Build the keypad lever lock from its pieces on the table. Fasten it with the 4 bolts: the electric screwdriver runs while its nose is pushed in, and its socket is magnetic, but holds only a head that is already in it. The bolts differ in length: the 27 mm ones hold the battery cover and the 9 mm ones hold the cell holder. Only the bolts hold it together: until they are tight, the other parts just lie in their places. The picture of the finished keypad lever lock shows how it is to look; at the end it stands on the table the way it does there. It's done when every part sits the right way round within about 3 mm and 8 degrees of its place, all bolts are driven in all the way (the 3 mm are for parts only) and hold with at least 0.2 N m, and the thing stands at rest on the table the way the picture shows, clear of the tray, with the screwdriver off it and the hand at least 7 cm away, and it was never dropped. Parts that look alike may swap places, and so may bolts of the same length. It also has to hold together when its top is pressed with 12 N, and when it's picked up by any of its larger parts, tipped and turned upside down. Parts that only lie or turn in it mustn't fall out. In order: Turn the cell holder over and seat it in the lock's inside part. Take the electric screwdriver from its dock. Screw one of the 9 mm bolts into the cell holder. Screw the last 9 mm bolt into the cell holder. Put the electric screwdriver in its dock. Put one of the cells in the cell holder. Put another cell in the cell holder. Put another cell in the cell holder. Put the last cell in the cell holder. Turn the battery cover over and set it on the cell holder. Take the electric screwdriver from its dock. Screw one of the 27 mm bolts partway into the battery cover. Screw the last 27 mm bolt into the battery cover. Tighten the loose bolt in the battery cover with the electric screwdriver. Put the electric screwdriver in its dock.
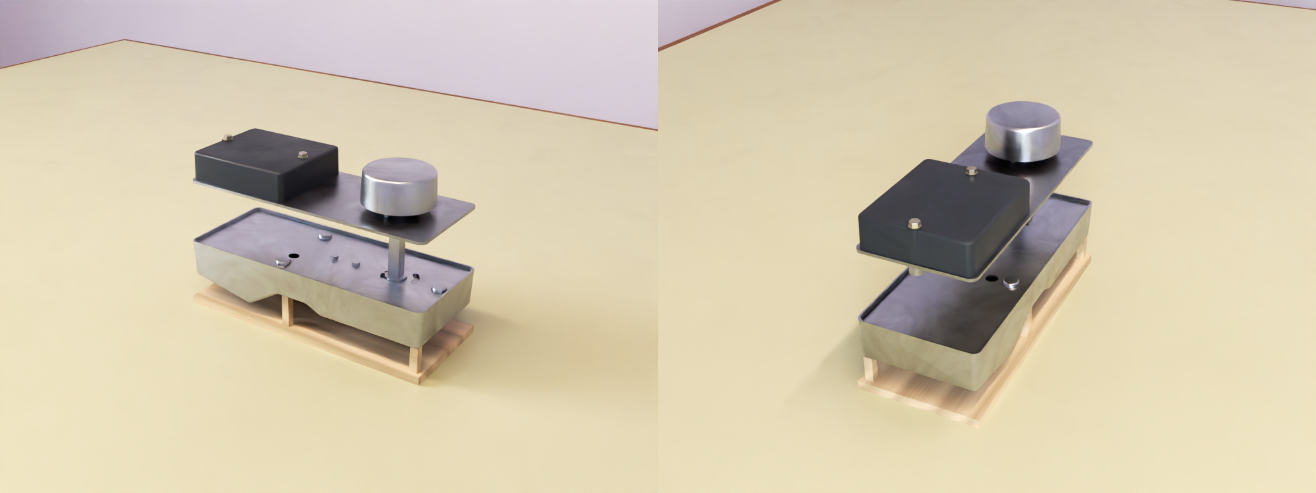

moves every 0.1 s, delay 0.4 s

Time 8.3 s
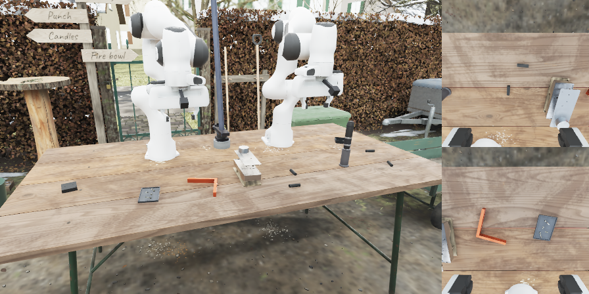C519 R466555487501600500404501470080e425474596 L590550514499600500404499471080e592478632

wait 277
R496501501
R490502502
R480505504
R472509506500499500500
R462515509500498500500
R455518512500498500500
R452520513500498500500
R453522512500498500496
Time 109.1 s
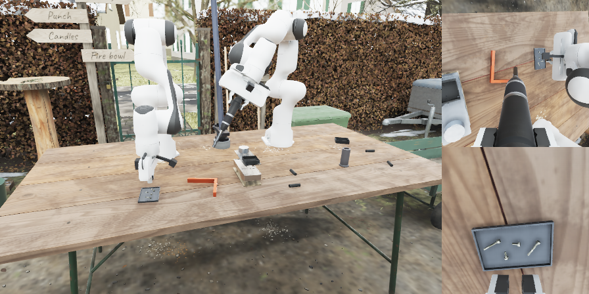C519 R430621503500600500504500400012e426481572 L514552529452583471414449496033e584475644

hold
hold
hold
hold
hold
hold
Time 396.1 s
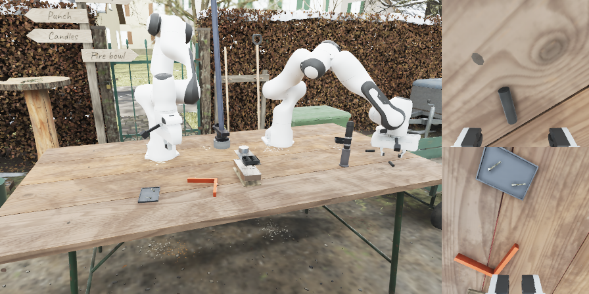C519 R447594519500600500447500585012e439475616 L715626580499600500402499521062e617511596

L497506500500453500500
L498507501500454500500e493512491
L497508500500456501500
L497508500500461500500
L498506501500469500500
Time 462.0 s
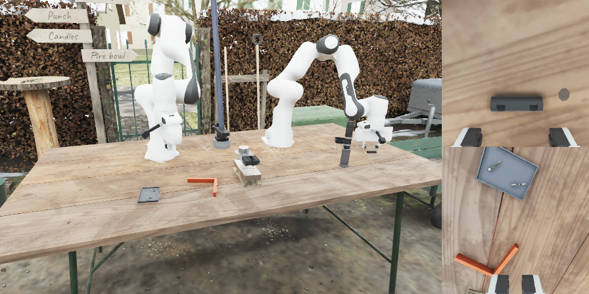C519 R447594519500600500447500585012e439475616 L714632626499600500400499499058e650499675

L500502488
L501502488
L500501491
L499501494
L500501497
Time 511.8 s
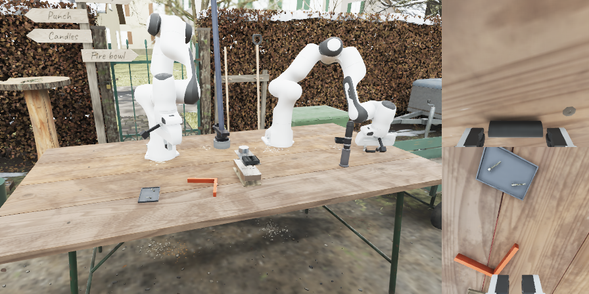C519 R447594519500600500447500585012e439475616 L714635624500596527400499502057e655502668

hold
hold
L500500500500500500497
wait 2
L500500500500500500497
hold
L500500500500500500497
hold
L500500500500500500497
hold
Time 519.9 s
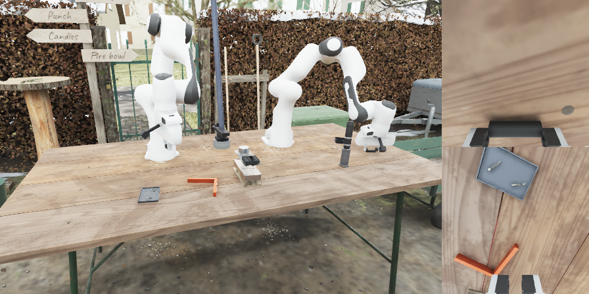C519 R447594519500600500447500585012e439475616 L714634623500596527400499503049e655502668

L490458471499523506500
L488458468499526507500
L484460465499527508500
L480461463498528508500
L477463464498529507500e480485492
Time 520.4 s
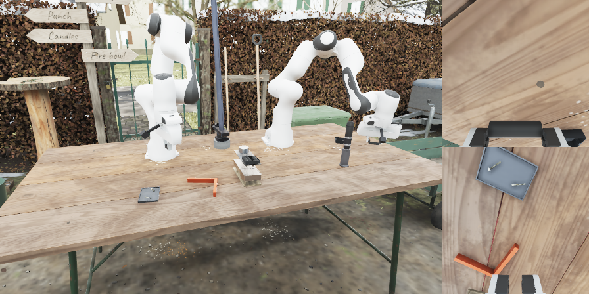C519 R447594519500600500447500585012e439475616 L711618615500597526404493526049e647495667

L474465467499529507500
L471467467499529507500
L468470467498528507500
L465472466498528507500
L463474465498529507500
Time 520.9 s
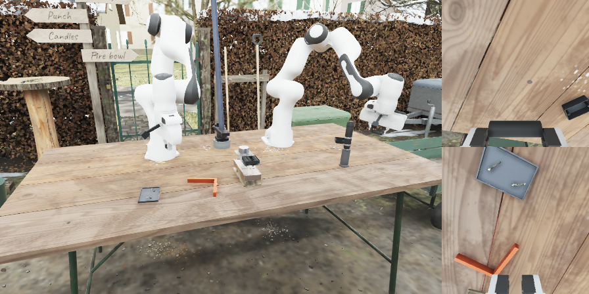C519 R447594519500600500447500585012e439475616 L701597596501597523431484571049e637486664

L462477466498529507500
L461480468499529506500
L460482469499529506500
L458484469498529506500
L458486471498528506500
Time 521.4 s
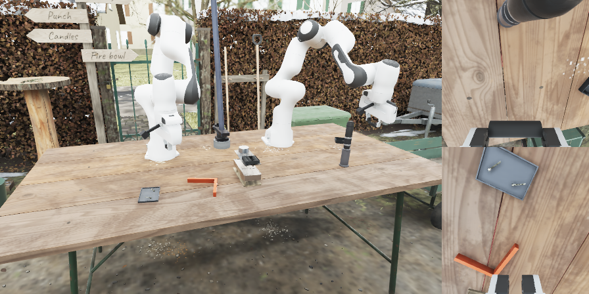C519 R447594519500600500447500585012e439475616 L681581576501598520486481597049e629481664

L456487471498528505500
L455489472498529505500
L454491472498529505500
L452494473499529505500
L450496474499529504500
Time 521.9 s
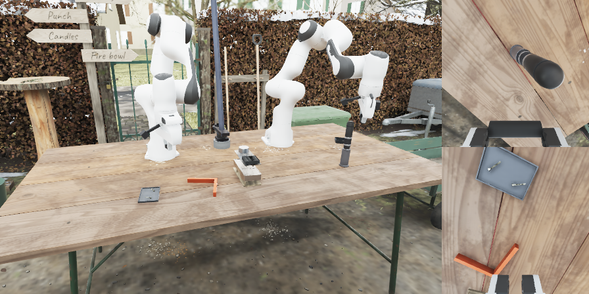C519 R447594519500600500447500585012e439475616 L661573562502599517534483592049e631483664

L450498475498529504500
L452499476498528504500
L452500477498528504500
L451502478498529503500e506507476
L449505480498529503500
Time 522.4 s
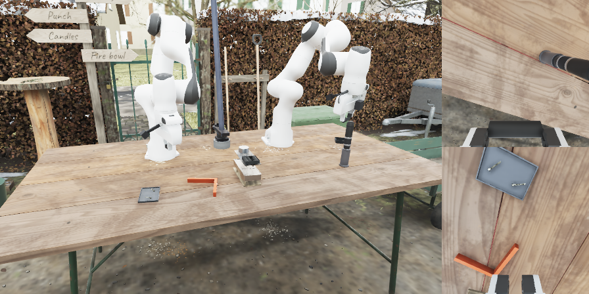C519 R447594519500600500447500585012e439475616 L632570547502599513582491556049e636485656

L448508481498529503500
L448510481498529503500
L448512481498529503500
L447514484498529503500
L446515487498529502500
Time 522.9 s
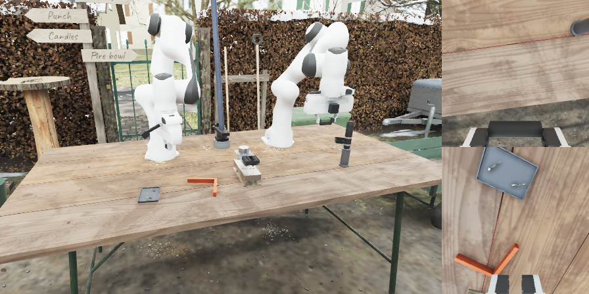C519 R447594519500600500447500585012e439475616 L605572535502600509600497505049e637489642

L447516491497529502500
L447517493497529502500
L449519495498529502500
L450521497498529501500
L454525501497529501500
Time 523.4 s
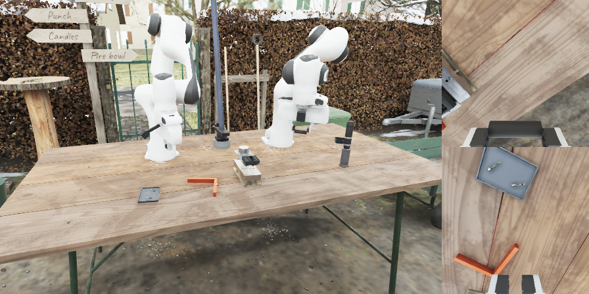C519 R447594519500600500447500585012e439475616 L577579528502600505588501452049e635495625

L455527505497529501500
L458529509498527501500
L460529512498524501500
L468526511498518501500
L476522509499512501500
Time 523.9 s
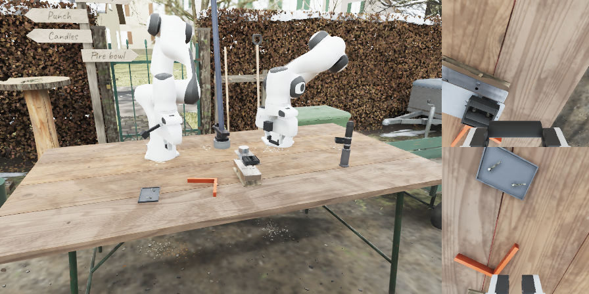C519 R447594519500600500447500585012e439475616 L551591528502600501550500413049e630504609

L487517505499506501500
L494511502500503500500
L499505500500501500500
hold
L500500500
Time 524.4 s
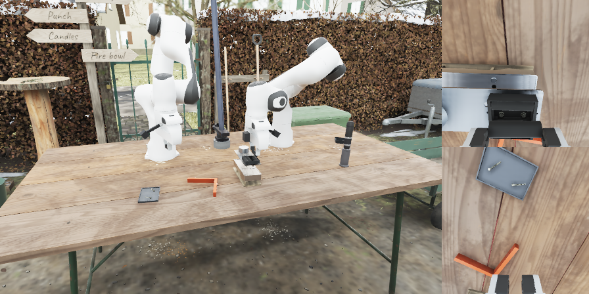C519 R447594519500600500447500585012e439475616 L536603533501600499522499402049e626510600

hold
hold
hold
hold
hold
hold
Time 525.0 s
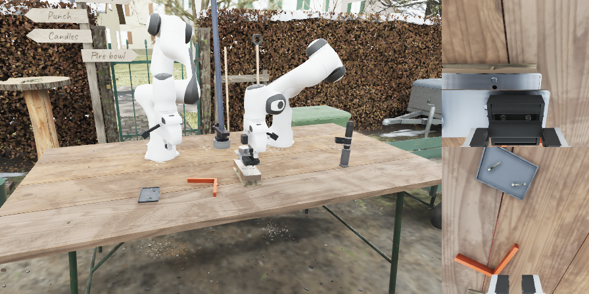C519 R447594519500600500447500585012e439475616 L535605533500600499520499402049e625512599

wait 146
L500500499498500501500
L499501499496500502500
L499502499494501502500
L499502500494501501500
L500501500495500500500
L500500501497500499500
L500500500498500499500
hold
hold
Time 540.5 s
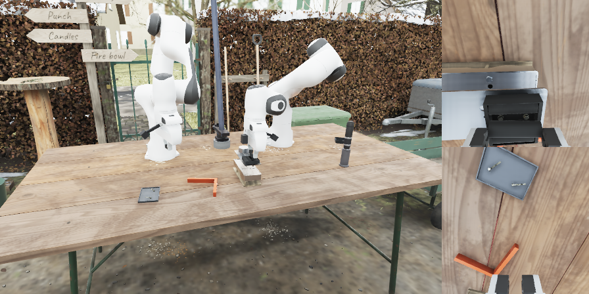C519 R447594519500600500447500585012e439475616 L534606533498600491520492402049e626511600

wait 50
L500502501
hold
L500502502
L500501502501500501500
L500501501504500501500
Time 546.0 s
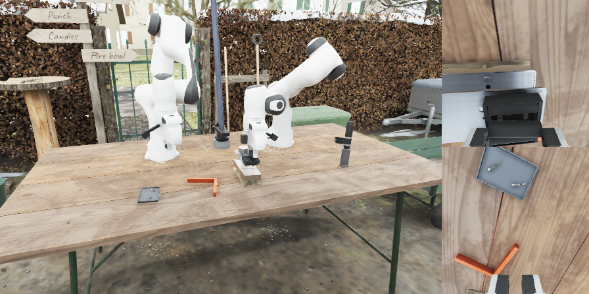C519 R447594519500600500447500585012e439475616 L534606533499599488520488403049e626510600

L500502501506500501500
L499502500507500501500
L499503500506500501500
L499503500
L500504501
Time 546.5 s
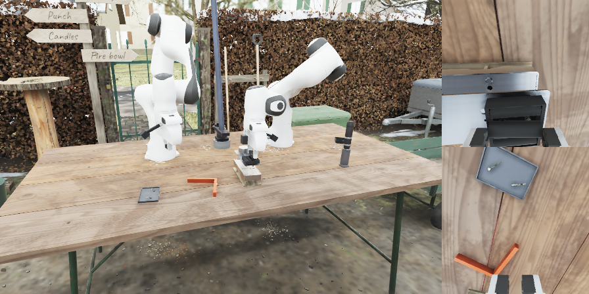C519 R447594519500600500447500585012e439475616 L534607533498600492520492402049e626511600

L500503501
L500503501
hold
L500502500
L500501500
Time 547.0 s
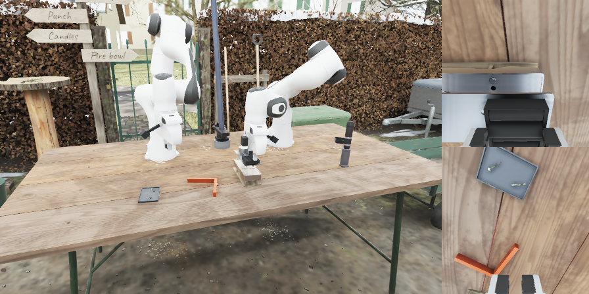C519 R447594519500600500447500585012e439475616 L534608533497600498520498402049e627514598

hold
hold
hold
hold
hold
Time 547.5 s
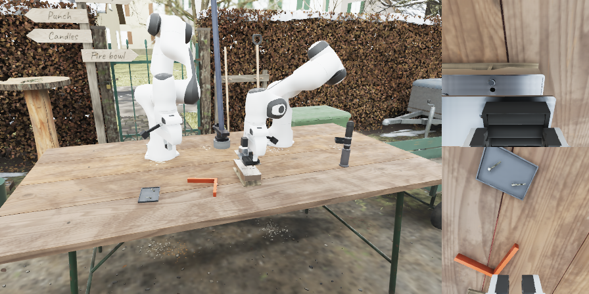C519 R447594519500600500447500585012e439475616 L534609533497600498520498402049e626514598

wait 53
L500500500500500500508
hold
hold
hold
hold
hold
hold
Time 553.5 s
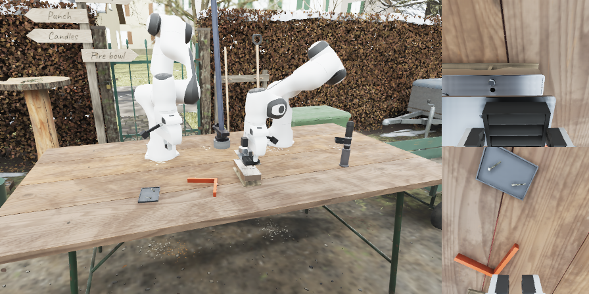C519 R447594519500600500447500585012e439475616 L534609533497600498520498402057e626514598

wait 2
L500498500
L500496501
L500491501
L500486500
L500481499e499490507
L499480499
L499483499
L500488499
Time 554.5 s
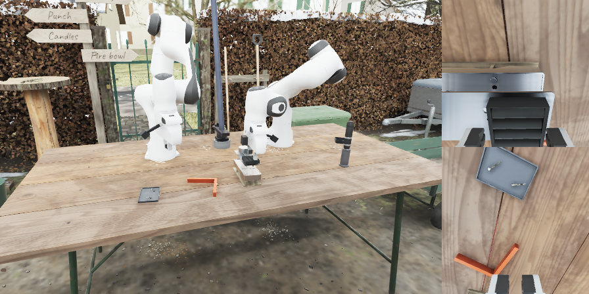C519 R447594519500600500447500585012e439475616 L534606533497600498520498402057e627512599

L500494500
hold
hold
hold
hold
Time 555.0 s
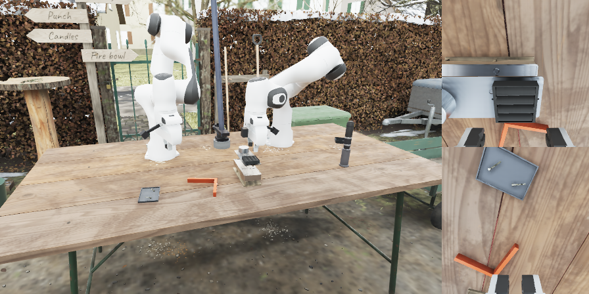C519 R447594519500600500447500585012e439475616 L534598533497600498520498402057e627509602

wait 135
L501500500
L502498499500499500500
L505496499500497501500
L508494498500495502500
L512492497500493502500
L514490497501490502500
L517488497501488502500e513498511
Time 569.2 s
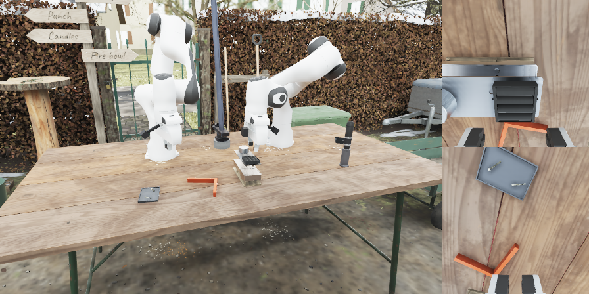C519 R447594519500600500447500585012e439475616 L535598533497600498521498402057e627509602

L521486496501487503500
L524484496501486504500
L526482497501484504500e517496519
L529480497501482504500
L532479498501480504500
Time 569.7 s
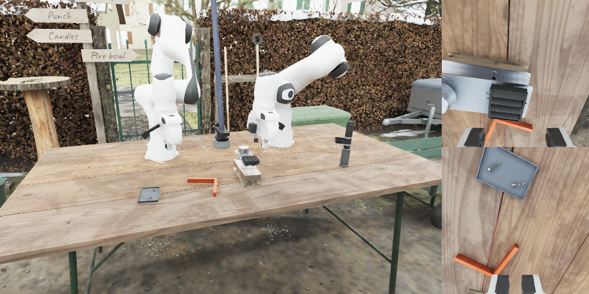C519 R447594519500600500447500585012e439475616 L543592531493600498540501408057e634507608

L535477499501479504500e518495528
L537476501501478504500
L539476503501476504500
L540475505501475505500
L543474507502474505500
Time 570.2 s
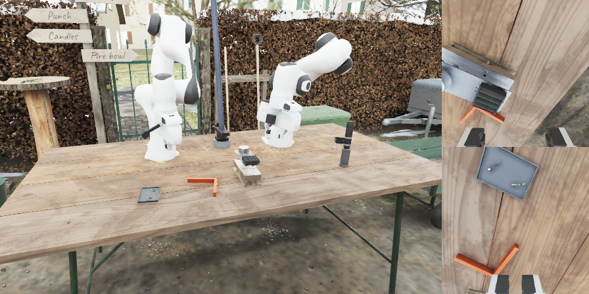C519 R447594519500600500447500585012e439475616 L559580530487599495569506427057e643504621

L544474509502473505500
L543475512502472504500
L544475515502471504500
L543476518502470505500e499493547
L543477520502470505500
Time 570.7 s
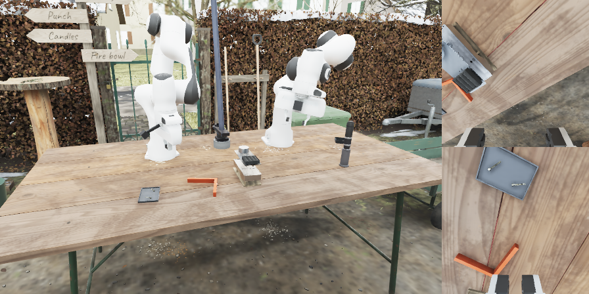C519 R447594519500600500447500585012e439475616 L581567533482598489593514467057e650500641

L542479522502469504500e489491547
L541480524503469504500e483490547
L538482526503468504500e479490545
L536485528503468504500e476492543
L534487529503468504500e472492541
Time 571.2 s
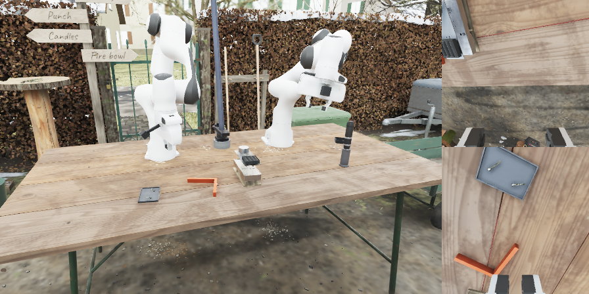C519 R447594519500600500447500585012e439475616 L605554542482596481595523523057e649496667

L532489529503467504500e468492537
L529492530503467504500e464492533
L527495531504467503500e461492529
L525498531504468503500e459493525
L523500530504468504500e458493520
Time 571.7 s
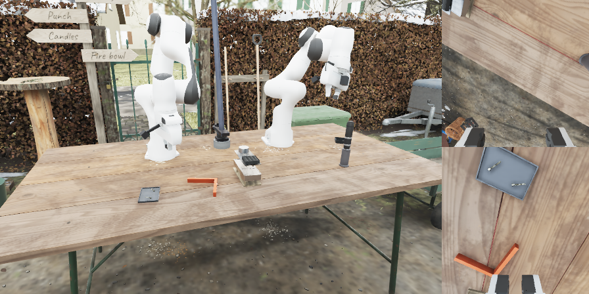C519 R447594519500600500447500585012e439475616 L622547555486596476567526569057e639492686

L522502530504467504500e457493516
L520504529504468503500e456494511
L518507529504469503500e457494507
L517508528504469503500e458495502
L516510528504469503500e459495498
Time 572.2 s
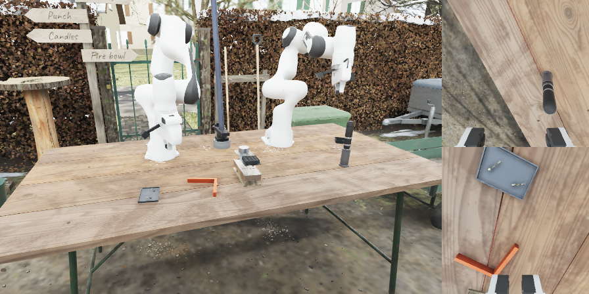C519 R447594519500600500447500585012e439475616 L637545573495597477505523597057e614488703

L514511527505470503500e460495495
L513512526505471503500e463496492
L511512525504472503500e465497490
L511513525504473503500e467497488
L510513524504475502500e470497486
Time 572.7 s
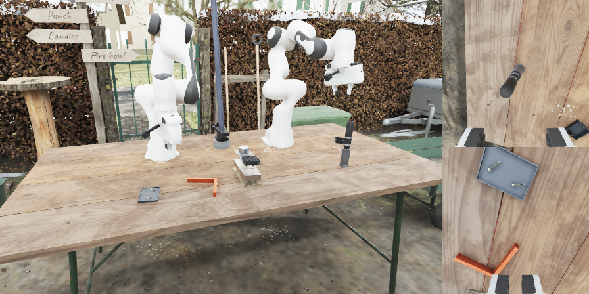C519 R447594519500600500447501585012e439475616 L646550588501599483449515585057e591485704

L509513523504476502500e474498485
L507513522503477502500e476498484
L506513520503479502500e479498484
L505512519503480502500e482498484
L505511517503482502500e485498484
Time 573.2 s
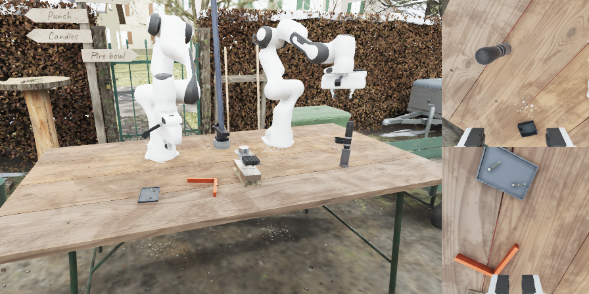C519 R447594519500600500447501585012e439475616 L652557602502600491414507550057e575484697

L504510516503484502500
L503509514503486501500e489499487
L502507512502488501500
L502506510501490501500e492499489
L502506509501492501500
